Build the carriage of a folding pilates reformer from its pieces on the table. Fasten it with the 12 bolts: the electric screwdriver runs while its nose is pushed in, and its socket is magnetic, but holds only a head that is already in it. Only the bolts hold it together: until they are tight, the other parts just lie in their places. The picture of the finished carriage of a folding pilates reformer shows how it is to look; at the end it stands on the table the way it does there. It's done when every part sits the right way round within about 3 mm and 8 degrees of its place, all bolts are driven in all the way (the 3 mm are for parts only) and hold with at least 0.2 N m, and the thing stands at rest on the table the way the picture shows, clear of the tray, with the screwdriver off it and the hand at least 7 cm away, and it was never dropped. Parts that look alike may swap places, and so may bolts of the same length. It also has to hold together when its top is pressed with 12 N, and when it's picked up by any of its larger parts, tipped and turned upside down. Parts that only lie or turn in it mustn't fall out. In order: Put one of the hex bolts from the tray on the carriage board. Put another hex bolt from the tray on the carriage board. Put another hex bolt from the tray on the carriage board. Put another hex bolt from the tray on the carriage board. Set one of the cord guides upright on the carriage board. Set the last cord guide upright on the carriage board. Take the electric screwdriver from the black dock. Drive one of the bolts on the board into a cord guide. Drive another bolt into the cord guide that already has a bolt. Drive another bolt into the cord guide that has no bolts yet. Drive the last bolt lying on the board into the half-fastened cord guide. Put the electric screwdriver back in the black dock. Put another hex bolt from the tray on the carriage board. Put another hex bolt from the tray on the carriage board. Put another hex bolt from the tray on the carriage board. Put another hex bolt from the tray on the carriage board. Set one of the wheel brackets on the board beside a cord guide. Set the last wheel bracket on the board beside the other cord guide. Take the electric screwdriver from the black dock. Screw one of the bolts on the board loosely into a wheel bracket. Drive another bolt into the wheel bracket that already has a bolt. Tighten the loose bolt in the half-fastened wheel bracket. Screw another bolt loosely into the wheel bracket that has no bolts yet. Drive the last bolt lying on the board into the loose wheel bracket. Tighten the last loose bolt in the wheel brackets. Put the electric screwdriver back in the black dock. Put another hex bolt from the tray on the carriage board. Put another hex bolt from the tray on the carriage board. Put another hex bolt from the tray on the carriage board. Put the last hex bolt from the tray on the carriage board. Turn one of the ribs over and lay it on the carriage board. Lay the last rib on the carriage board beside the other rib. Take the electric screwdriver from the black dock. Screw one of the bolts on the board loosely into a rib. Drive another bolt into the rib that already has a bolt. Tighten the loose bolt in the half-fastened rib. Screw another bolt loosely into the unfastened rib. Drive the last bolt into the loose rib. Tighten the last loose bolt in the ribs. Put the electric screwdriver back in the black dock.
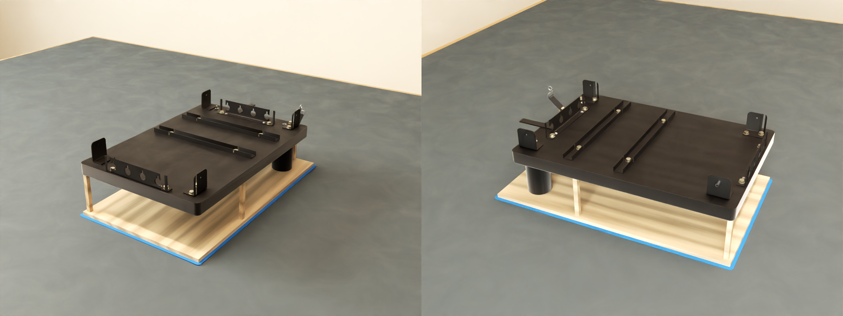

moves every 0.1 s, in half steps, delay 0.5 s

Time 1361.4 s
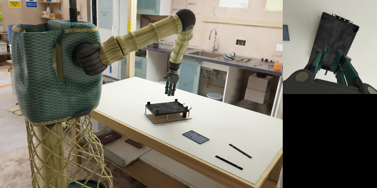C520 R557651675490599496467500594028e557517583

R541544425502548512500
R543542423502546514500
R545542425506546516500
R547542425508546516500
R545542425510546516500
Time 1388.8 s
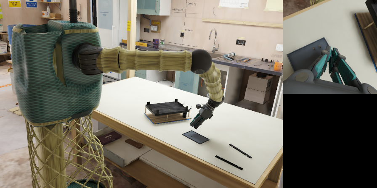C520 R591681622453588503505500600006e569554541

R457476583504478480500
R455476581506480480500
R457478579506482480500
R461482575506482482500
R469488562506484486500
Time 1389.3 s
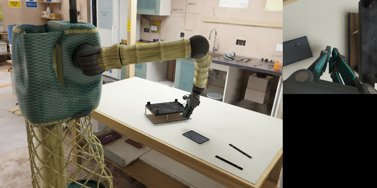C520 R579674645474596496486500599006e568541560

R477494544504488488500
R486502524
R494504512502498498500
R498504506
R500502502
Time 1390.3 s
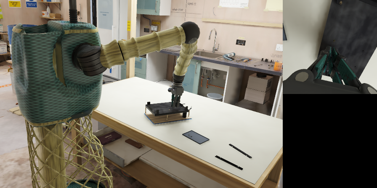C520 R566669672497600499463500593006e562531583

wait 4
R502500502
R506504504
R508508506
R508512506
R506512504
R502510502
R500506502
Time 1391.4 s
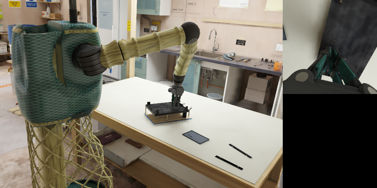C520 R567669672497600499463500593006e562531583

R500506502
R500506502
R500504500
R498502498
R498502498
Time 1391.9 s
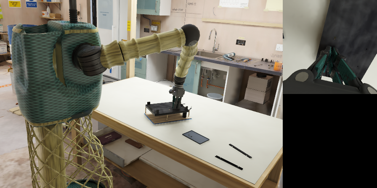C520 R568672673497600499463500593006e562534585

hold
hold
hold
hold
hold
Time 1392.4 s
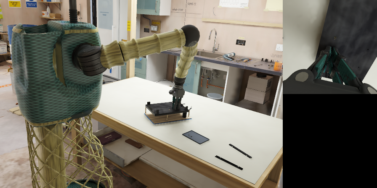C520 R568674673497600499463500593006e562535585

hold
hold
R500500500500500498507
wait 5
R498498500
R498494500
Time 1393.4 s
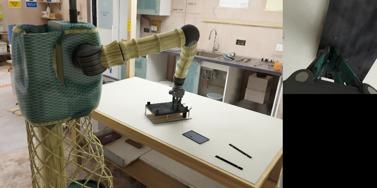C520 R568674673498600499463500593014e562534585

R496488500
R494480498
R490478496
R490482496
R492488496
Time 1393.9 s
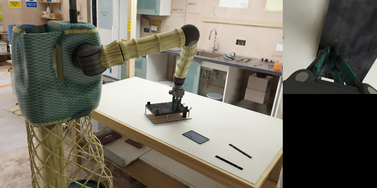C520 R568673673498600499463500593013e562534585

R496494498
hold
hold
hold
hold
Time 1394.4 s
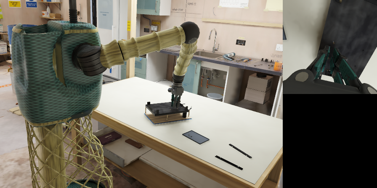C520 R566669672498600499463500593013e561530584

hold
hold
hold
hold
hold
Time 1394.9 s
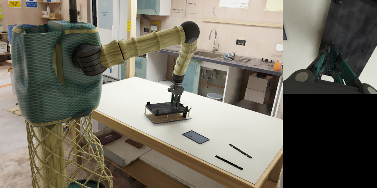C520 R566668672498600499463500593013e561530583

hold
hold
hold
hold
hold
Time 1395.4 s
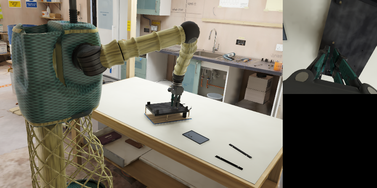C520 R566668672498600499463500593013e561530583

hold
hold
hold
hold
hold
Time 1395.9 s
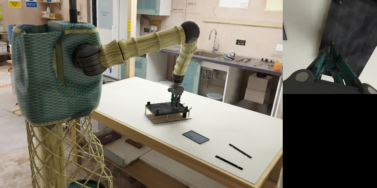C520 R566668672498600499463500593013e561530583

hold
R500498500
R500494500
R500492500
R500490498500498500500
R500490498500494502500
R502492494500486502500
R504496486498476500500
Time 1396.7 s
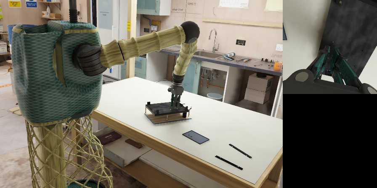C520 R566668672498600499463500593013e561530583

R506500478498464500500
R508506472498454502500
R510508468496448504500
R510508468496446504500
R510510468498444502500
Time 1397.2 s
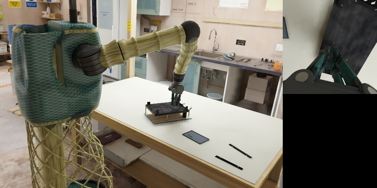C520 R566666671497600498456500590013e562529580

R508510466498444502500
R510510466496444502500
R512510468496446500500
R512508468498446500500
R510506468498444500500
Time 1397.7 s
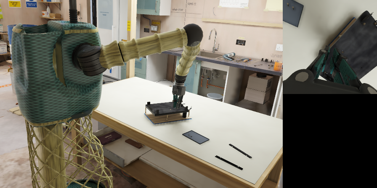C520 R569668662496600494420501560013e565534572

R510508468498444500503
R512508470498446500500
R512508470496446500496
R512508470496446500500
R512508470498444498500e500496482
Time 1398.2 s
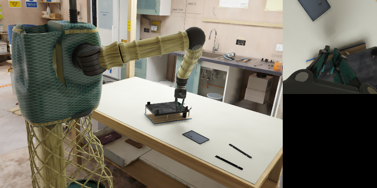C520 R572670653500600491401501511013e566536565

R512508470498444498500
R510508470498446496500
R510508468496448496500
R510508468496446494500
R510508468496446494500
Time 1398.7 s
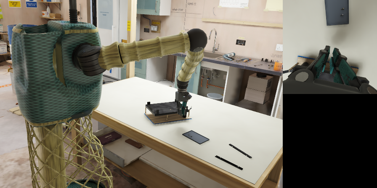C520 R575673644505599489409500459013e567537559

R510508468496446494500
R510508470498446494500
R510506472498448494500
R510508470498448492500
R512508470498448492500
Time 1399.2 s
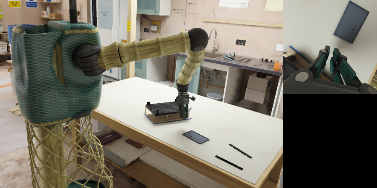C520 R578675636515599492442502418013e566535553

R512508470500446490500
R514506470504446488500e497498450
R510506470506448488500
R510506470506448486500
R510508472506448486500e493508440
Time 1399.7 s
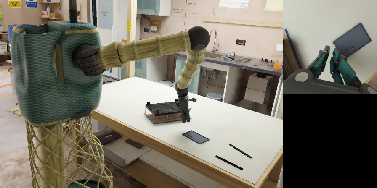C520 R580678627523597499490501400013e566533545

R510508472506450488500
R508508470506450488500
R506510476506454488500e491514446
R506514480504466492500
R506516486502478494500
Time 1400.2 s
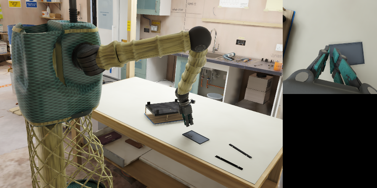C520 R584680619531594516541502409013e564533531

R502514496502488496500
R498510500
hold
R500498502500500500500
hold
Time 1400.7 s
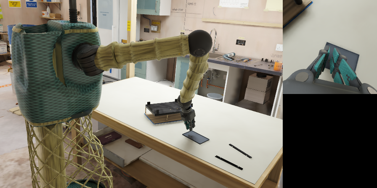C520 R586683612530590533574500432013e562536520

hold
R500500500
hold
hold
hold
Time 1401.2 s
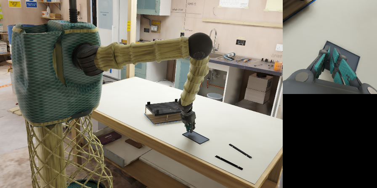C520 R586685612530589535576500435013e562538519

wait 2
R498500500502498498500
R498502498504496496500
R496506496508494494500
R494512494514492490500
R496514494516492488500
R498514492514492490500
R498512496510494492500
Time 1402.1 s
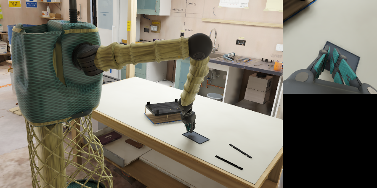C520 R586685612530588536577500436013e562539517

R498510500
R498508500
R498504500502500500500
hold
hold
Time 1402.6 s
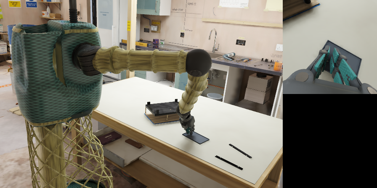C520 R585689610535581548581499441013e559555500

hold
hold
hold
hold
R500500500
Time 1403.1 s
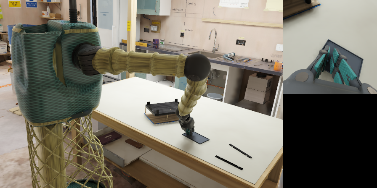C520 R585690610535580549581500441013e558557499

hold
R500502500
R500504500
R500500500
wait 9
R500502502
hold
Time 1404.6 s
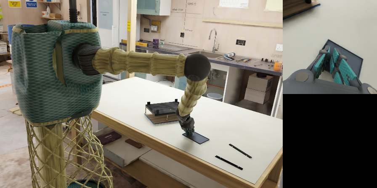C520 R585690610535580549581500441013e558557499

R500502502500498500494
hold
hold
hold
hold
R500502502500500500497
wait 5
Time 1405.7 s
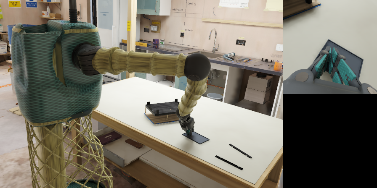C520 R585690610535580549582500442006e558557499

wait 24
R500498500
R498496500
R498490502
R500484502
R500476502500504500500
R498470504498508502500
R494460510494516506500
R492446516490524510500e509436542
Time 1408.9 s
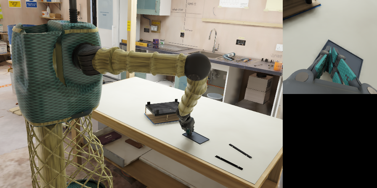C520 R585689610535580549582500442006e558556499

R488432526488536514500
R486422532484546518500
R484422536482548520500
R483430540484548518500e499412598
R475448552488550518500
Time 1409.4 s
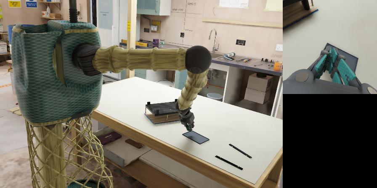C520 R584679612537583542574501433006e559545503

R467468566492550518500
R461486581494548516500
R457496591494548514500e511502614
R453498593496548514500
R451498593500548512500
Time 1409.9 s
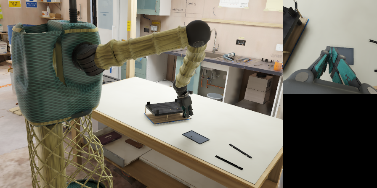C520 R580661622534593516537502407006e560523527

R455498593502546510500
R457498593502546510500
R457498591502548508500
R457500587502548508500
R461502583504548508500
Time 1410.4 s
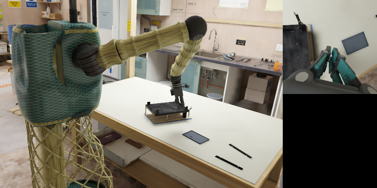C520 R568659646524597499492501400006e562522558

R465506574506548506500
R469512562506548506500
R477518548508548506500
R482522538510550506500
R484528530508548506500
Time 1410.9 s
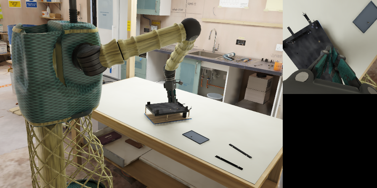C520 R557659671514599492448500415006e561527582

R488528526508542506500
R490528520506532504500
R494520510504518502500
R496514504502508500500
R498506500502502500500
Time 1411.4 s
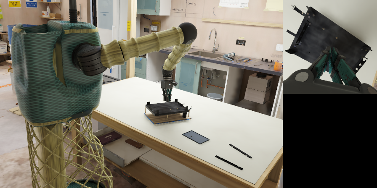C520 R551664684505600494415501448006e560534592

R500502500
hold
hold
hold
hold
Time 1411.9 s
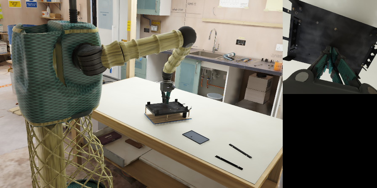C520 R549669687502600497407500463006e560537595

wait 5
R498502502
R496506508
R496510510
R496510510
R498510506
R500510504
R500508502
R498506502
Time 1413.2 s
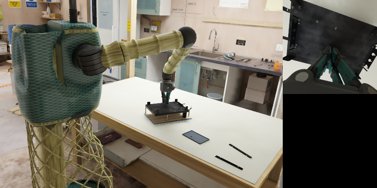C520 R549670688502600497407500462006e560539596

R498506500
R500504500
R500504500
hold
hold
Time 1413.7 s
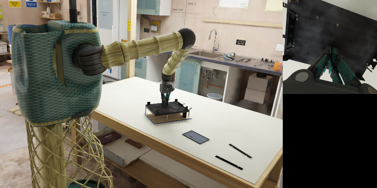C520 R549673689502600497407500463006e560541597

R500502500
hold
hold
hold
hold
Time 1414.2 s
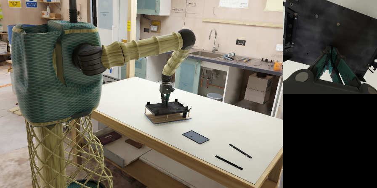C520 R549674689502600497407501462006e560541598

hold
hold
hold
R500502500500500500507
hold
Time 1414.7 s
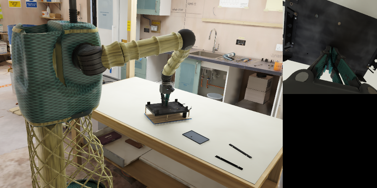C520 R549674689502600497407500462006e560541598

hold
hold
hold
hold
R498498500
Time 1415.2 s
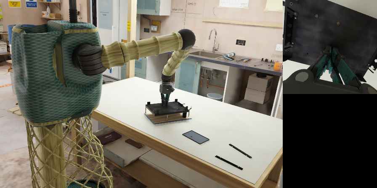C520 R549674689502600497407500462011e560541597

R500494498
R502486496
R504478492
R504478490
R506482492
